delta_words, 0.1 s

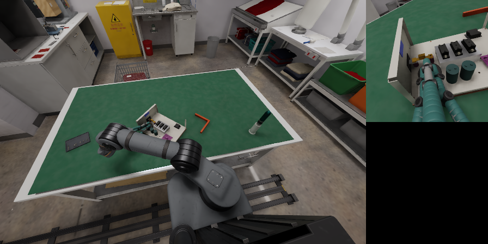R -252 711 509, 51 34 79, 82 -47 -33, 9. Base. Camera 771, 0 80 60, 100 0 0

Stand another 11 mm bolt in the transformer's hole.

R right 0 open 14
